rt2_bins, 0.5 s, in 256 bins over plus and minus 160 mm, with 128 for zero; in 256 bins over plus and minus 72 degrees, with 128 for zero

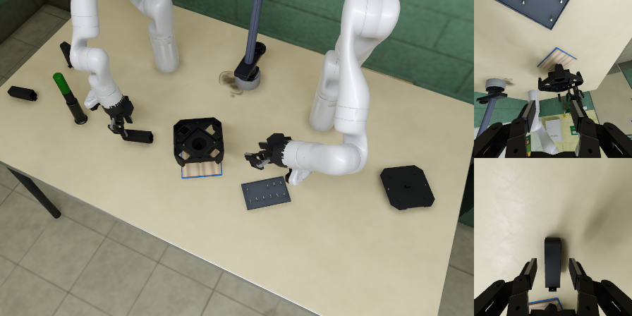R 430 -267 836, -3 10 -99, -97 -26 0, 51. L 421 220 991, -17 -74 -65, 94 -33 13, 54. Camera 1017 433 1987, -47 -22 -85, -43 90 1

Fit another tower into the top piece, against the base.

0 127 130 108 128 128 128 119 128 128 128 128 128 128 93
